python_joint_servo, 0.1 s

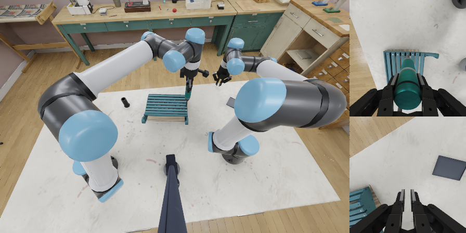R joints -15 -3 115 112 90 13, 518 -400 200, 1 0 -100, -46 -89 -1, 12. L joints 47 22 70 91 90 129, 406 -145 309, 0 0 -100, -99 14 0, 39. Camera -94 -7 847, 49 -6 -87, -11 -99 0
right.servo_j([-0.254, -0.060, 2.015, 1.957, 1.566, 0.221])
right.gripper.move(0.012)
left.servo_j([0.818, 0.378, 1.216, 1.593, 1.572, 2.246])
left.gripper.move(0.039)

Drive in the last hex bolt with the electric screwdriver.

left.servo_j([0.818, 0.381, 1.213, 1.592, 1.573, 2.246])
left.gripper.move(0.029)
